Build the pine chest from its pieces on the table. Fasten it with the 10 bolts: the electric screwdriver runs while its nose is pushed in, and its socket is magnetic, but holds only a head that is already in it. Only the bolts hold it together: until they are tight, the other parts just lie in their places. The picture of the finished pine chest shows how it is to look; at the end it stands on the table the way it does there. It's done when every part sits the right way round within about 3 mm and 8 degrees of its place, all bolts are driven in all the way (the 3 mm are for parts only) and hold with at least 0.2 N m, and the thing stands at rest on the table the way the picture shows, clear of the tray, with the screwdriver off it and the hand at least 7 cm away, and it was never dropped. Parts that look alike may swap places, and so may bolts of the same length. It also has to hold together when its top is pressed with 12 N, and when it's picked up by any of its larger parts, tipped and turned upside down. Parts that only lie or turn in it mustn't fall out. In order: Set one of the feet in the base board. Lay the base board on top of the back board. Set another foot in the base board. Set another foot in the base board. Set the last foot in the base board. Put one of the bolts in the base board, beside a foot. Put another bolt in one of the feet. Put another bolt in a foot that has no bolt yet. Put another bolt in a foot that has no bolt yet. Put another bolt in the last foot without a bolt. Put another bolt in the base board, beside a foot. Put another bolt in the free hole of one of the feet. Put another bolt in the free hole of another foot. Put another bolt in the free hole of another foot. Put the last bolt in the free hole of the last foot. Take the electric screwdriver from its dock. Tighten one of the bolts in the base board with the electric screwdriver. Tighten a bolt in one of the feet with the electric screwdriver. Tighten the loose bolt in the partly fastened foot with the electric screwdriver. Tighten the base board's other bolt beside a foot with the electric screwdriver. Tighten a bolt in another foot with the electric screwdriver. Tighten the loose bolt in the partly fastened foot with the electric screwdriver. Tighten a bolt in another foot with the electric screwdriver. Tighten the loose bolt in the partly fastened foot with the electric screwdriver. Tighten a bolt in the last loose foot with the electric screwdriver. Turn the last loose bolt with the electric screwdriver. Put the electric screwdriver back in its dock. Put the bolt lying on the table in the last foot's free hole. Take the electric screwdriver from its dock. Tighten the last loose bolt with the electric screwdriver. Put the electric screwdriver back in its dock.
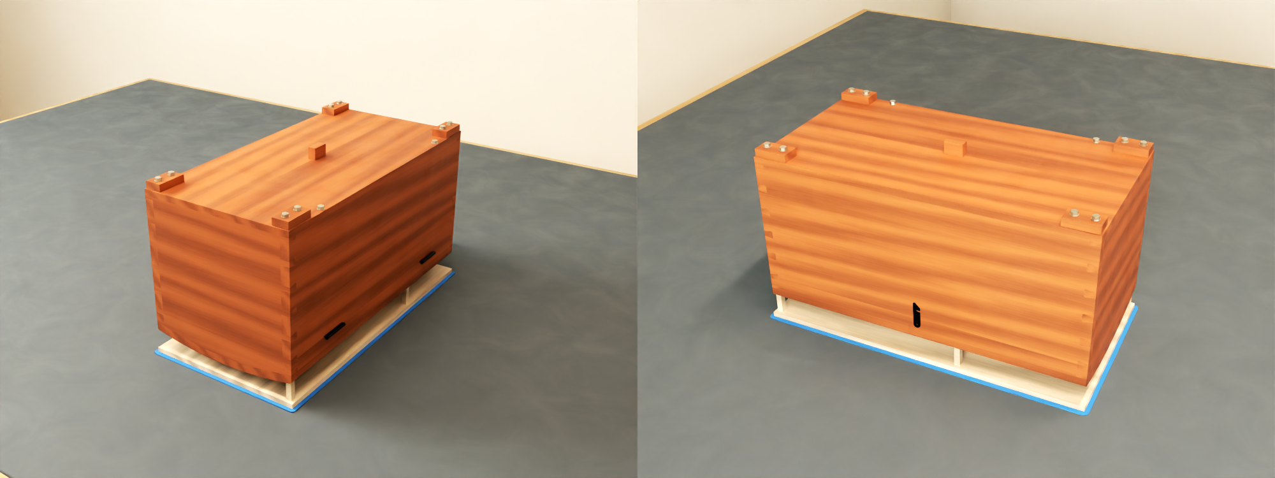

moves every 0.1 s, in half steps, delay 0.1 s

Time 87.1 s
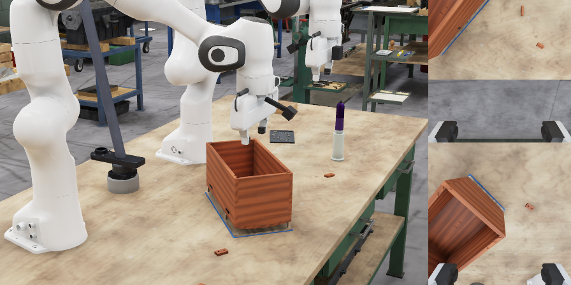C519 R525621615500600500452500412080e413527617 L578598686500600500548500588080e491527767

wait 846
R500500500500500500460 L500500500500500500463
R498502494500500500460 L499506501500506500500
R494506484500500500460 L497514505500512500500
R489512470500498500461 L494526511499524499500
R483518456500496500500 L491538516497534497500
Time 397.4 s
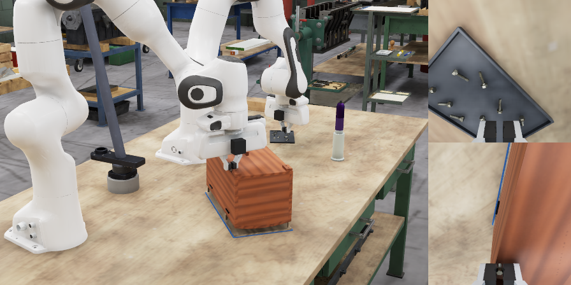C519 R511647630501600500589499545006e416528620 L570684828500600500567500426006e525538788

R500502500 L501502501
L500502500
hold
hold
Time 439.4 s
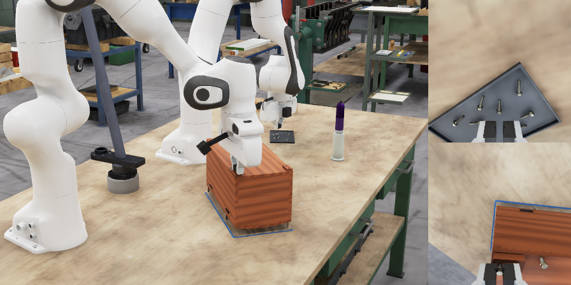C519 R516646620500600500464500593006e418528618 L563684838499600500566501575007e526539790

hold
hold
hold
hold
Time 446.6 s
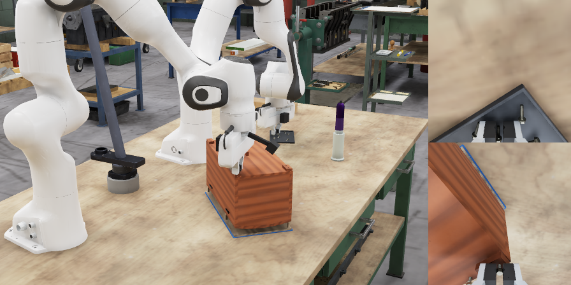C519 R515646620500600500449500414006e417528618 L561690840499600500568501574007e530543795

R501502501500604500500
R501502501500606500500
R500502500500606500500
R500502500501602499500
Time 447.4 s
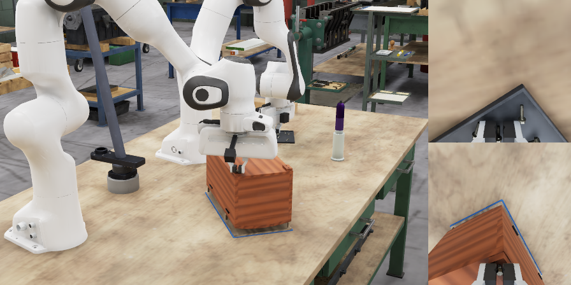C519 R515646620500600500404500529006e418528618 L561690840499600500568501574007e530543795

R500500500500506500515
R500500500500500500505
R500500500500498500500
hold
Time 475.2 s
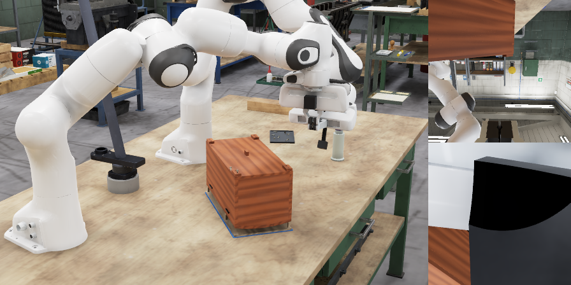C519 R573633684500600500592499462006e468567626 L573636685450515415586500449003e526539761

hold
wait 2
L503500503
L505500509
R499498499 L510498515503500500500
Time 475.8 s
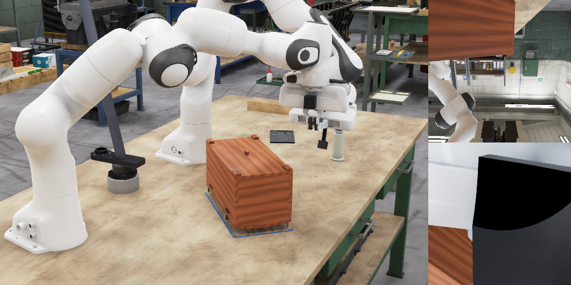C519 R572633684500600500592500462006e468567626 L573636685450515415586500449010e526539761

R497496497 L517492522506498498504
R492492494 L525484534513494491500
R482488492500496500500 L531478547523490487500
R467484490500492500500 L538474560534482484500
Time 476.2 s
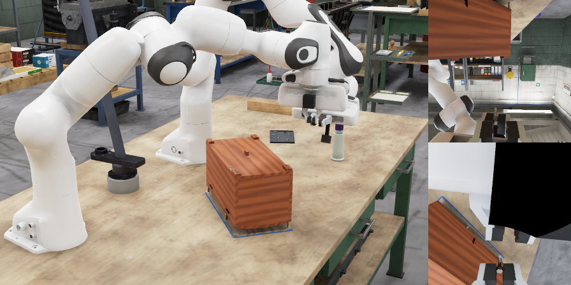C519 R570631683500600500593499462006e467564625 L578633692454526415588500453014e521536764

R448482487500488500500 L541472573542474481497
R429480486500482500500 L538472584549466480500
R414480485501476501500e442430458 L536478594553460482500
R399482488501466501500 L529488602555454486500
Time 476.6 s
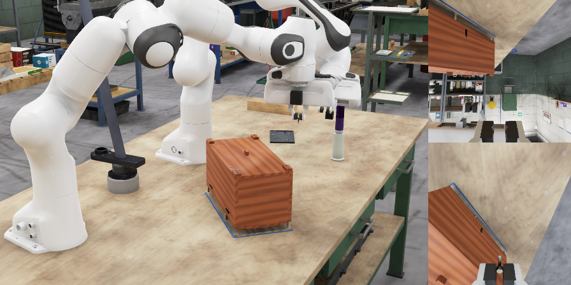C519 R557627681501600500597498475006e457551618 L586628710479558421597501475011e502528770

R390488491500456503500 L525498609553450493500
R387492499500446503500 L517508613548446497500
R387500502500438503500 L512516615544444501500
R389506508500430503500 L508524614539444505500
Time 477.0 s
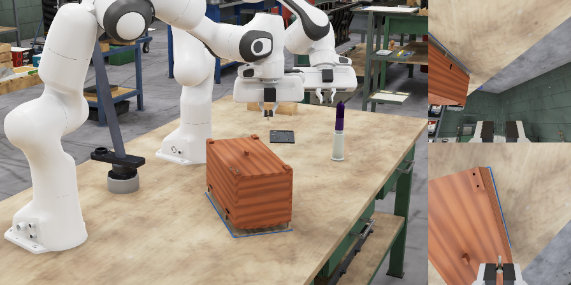C519 R533626680502600500599498513006e439537615 L590629733507582443599502514011e487526774

R396512512500424503500 L505530614536442508500
R406514514500418503500 L498536612531440510500
R414516515500414503500 L494538610526440511500
R428518516500416503500 L490542603523442514500
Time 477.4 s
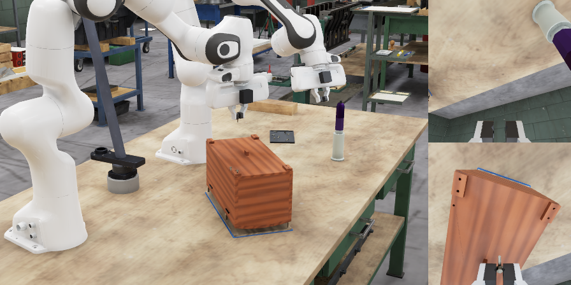C519 R513629683501600500574499567006e422530621 L591636757519593468584501555011e483526774

R441520518501420501500 L487544594520444514500
R452518518501418501500 L485548594516442515500
R458518519500414500500 L483552598515436516500
R467518514500412500500 L480554598510432518500
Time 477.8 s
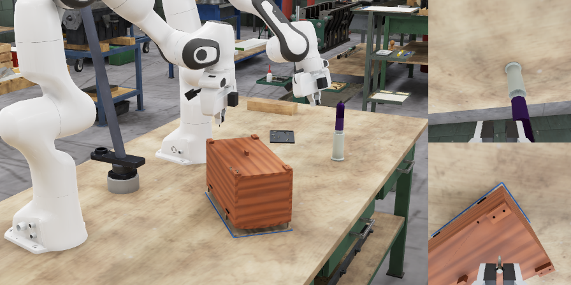C519 R503633687500600501521499598006e411528631 L588645777518598488552501585011e487526773

R472518517499412501500 L476558596507430517500
R479518513499412501500 L473564593506426516500
R484518512500414500500 L471568590503424516500
R488516508500422500500 L467570586501420513500
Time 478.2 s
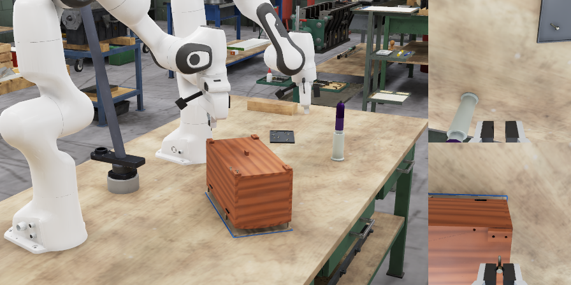C519 R498637690500600500457500590006e412528631 L583658797509600499501501600011e499527777

R493516507500432500500 L463572581499418511500
R496516504500446500500 L463572570498420510500
R497516503500458500500 L465570560498424507500
R499514501500472500500 L467564548498434504500
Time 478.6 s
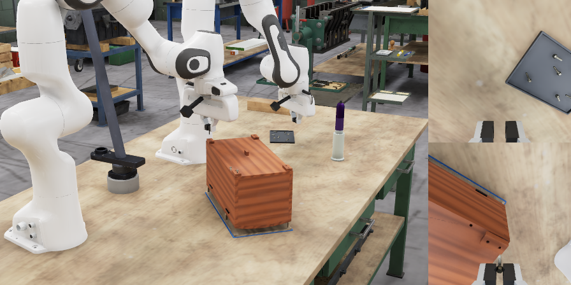C519 R497640691500600500423500564006e416529628 L575673813501600501444500583011e511532787

R500512500501486501500 L469556538497444503500
R500508500501494501500e516502485 L479542527499458501500
L486532518500472500500
R500502500 L492520509500486500500
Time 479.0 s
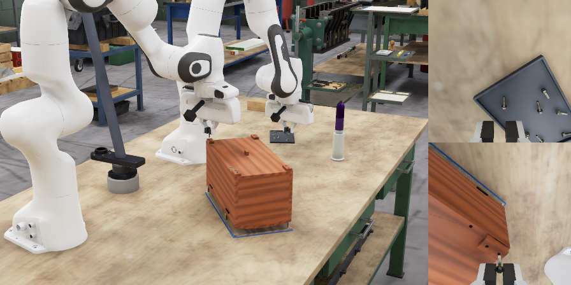C519 R497642691500600501419499558006e419529626 L571682819500600500420500560011e519536792

L496512504
hold
hold
hold
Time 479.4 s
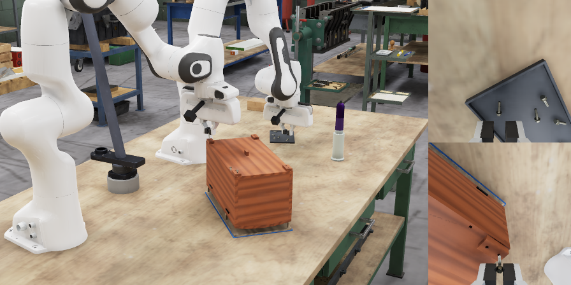C519 R497642691500600501419499558006e419529625 L570684819499600499419500559011e521537793

R500500500499498499500
hold
R500500500500500500500
hold
hold
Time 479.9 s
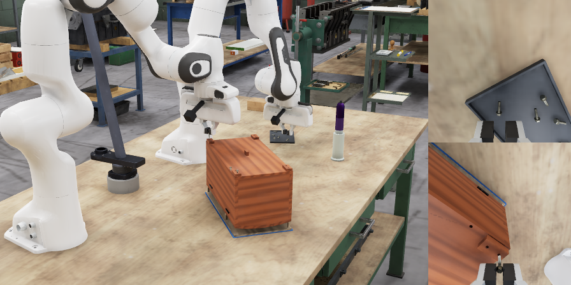C519 R497642691500600500419500558006e419529625 L570684819499600500419500559011e521537793

hold
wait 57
R500500500500498500500 L500502500
R500500500500496500500 L501506501
R500502500500492500500 L503512503500504500500
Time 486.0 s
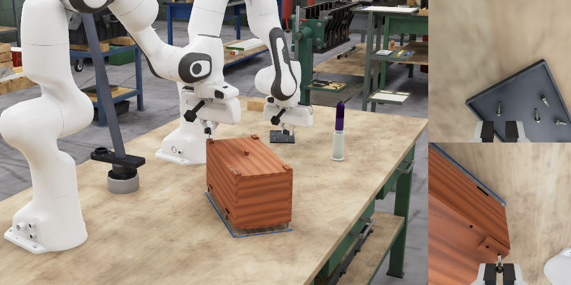C519 R497642691500600500418500557006e419529625 L570684819499600500419500559011e521537794

R500502500500488500500 L504518504500506500500
R501504501500486500500 L504520504
R501506501500486500500 L503520503500502500500
R500506500 L503514503501502499500
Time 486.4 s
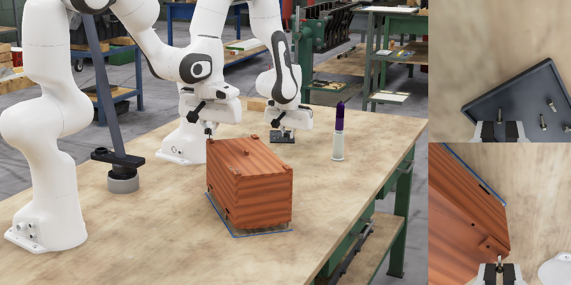C519 R497643691500600500413500549006e421530624 L571688820499600499421500561011e525540796

R500506500500496500500 L501510501
R500508500 L501504501
L500504500
R499508499
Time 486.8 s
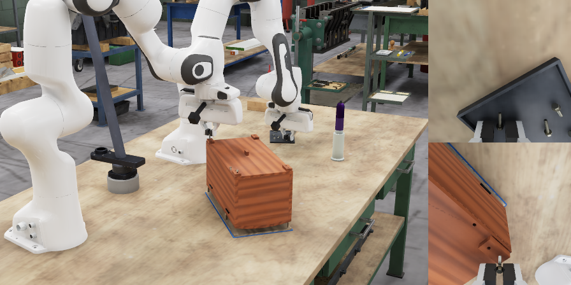C519 R497643691500600500412500547006e422530623 L571690820500600500421500562011e526541796

hold
L500500500500500500496
hold
hold
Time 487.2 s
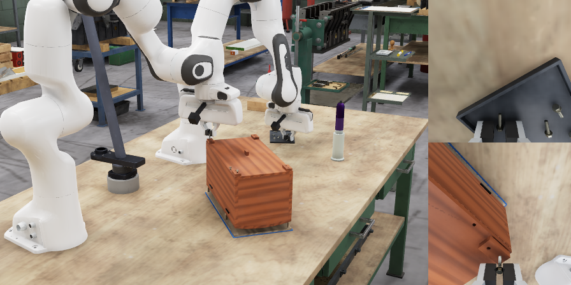C519 R497643691500600500412500547006e422530623 L571690820500600500421500562007e526541796

hold
hold
L500500500500500500497
hold
hold
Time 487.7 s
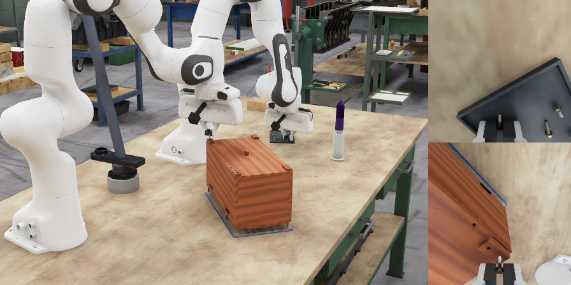C519 R497643691500600500412500547006e422530623 L571690820500600500421500562006e526541796

hold
L499498501
L500498503
L500498506
L500500506
L500500506
